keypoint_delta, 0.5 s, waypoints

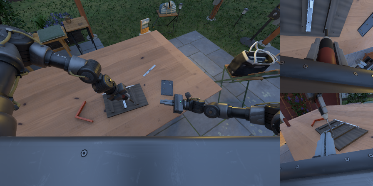R 139 608 287, -98 9 17, 17 1 99, 2. L -90 603 317, 40 91 14, 85 -42 31, 32. Base. Head 0 60. Camera 750, 0 87 50, 100 0 0

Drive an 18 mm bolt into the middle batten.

R421529514501498505499498496 L547430502451527483485500495 B500500500 E501500
